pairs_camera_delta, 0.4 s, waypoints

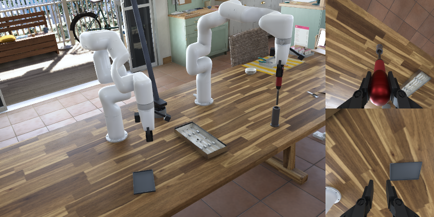R -63 124 1408, 8 89 46, 6 45 -89, 27. L 609 -195 1557, 9 88 46, -43 45 -78, 35. Camera 920, -8 -88 -46

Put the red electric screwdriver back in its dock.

R: position x=+0 y=+0 z=+0 | L: position x=+7 y=+57 z=+30 rotation rx=-0.1 ry=-0.5 rz=+1.0 grip=-35
